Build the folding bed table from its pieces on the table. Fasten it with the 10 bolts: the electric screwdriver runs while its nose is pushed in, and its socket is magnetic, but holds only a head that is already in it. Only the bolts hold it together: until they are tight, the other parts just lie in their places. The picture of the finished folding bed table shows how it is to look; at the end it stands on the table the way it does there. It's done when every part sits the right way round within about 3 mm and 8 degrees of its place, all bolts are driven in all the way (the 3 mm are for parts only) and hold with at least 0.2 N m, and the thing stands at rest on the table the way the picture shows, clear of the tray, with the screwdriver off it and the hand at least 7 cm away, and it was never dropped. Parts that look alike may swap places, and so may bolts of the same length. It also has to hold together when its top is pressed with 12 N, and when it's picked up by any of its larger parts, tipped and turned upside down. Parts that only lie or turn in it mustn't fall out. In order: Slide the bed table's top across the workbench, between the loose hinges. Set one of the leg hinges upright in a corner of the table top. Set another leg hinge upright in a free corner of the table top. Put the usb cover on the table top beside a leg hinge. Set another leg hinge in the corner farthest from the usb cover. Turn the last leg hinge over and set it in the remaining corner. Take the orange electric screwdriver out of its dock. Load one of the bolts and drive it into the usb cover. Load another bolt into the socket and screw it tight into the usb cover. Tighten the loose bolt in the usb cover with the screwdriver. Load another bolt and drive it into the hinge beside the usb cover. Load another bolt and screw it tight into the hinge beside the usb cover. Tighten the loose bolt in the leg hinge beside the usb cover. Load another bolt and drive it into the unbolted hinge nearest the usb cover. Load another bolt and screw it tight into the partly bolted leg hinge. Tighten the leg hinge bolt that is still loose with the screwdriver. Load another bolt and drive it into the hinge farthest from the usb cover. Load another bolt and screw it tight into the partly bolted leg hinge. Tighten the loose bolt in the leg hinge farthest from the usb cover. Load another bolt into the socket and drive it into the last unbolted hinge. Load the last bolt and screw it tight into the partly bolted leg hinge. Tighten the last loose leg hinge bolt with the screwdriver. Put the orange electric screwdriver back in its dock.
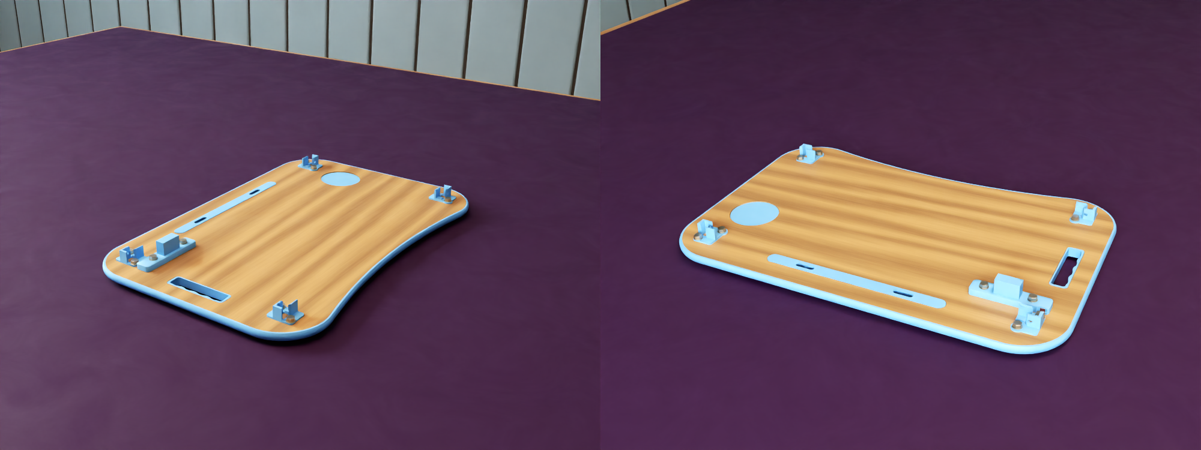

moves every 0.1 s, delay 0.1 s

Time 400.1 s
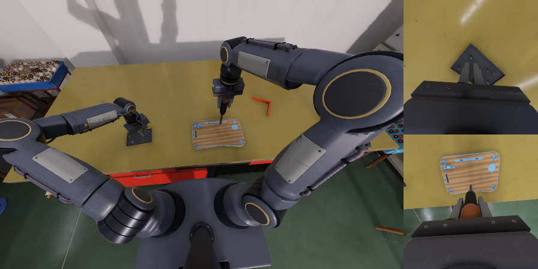C559 R524613353500600500600500508034e556531285 L415671351501600500432500427008e381576290

L501518498
L501516499
L501511499
L500506499
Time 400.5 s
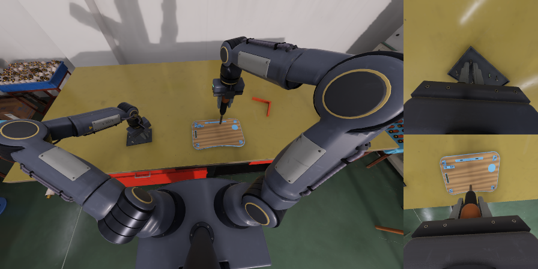C559 R524613353500600500600500508034e556531285 L415678351501600499432500427008e381580292

hold
L500500499500500500503
L500500499500500500503
L500500499500500500503
L500500499500500500503
L501500499500500500503
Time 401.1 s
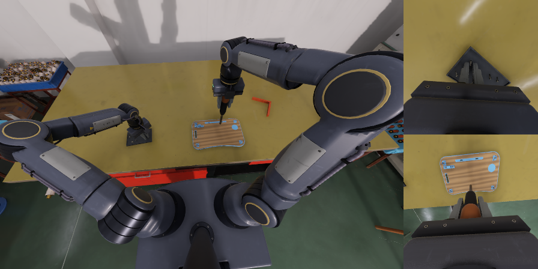C559 R524613353500600500600500508034e555531285 L415678351501600500432500427011e380580292

L501500499500500500496
hold
hold
hold
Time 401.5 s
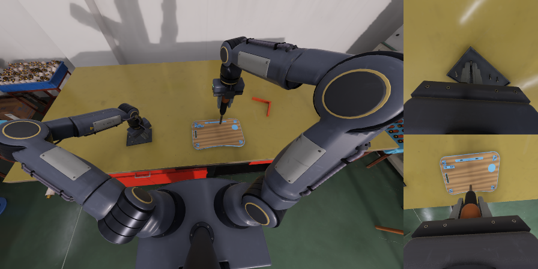C559 R524613353500600500600500508034e556531285 L415678351501600500432500427004e381580292

L502501498
L503501496
hold
L502501497500500500495
hold
